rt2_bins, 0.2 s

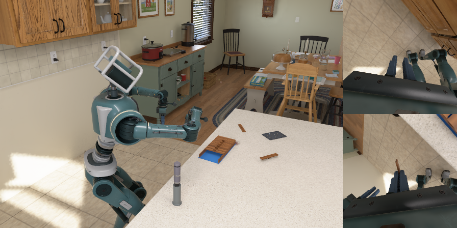R 512 67 130, 0 53 -85, 0 -85 -53, 3. L 399 249 131, 0 0 -100, -38 -93 0, 17. Base. Camera -233 -1512 985, 34 86 -39, 93 -37 0

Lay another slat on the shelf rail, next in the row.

0 128 128 128 128 128 128 255 128 128 128 128 128 128 215 129 132 124
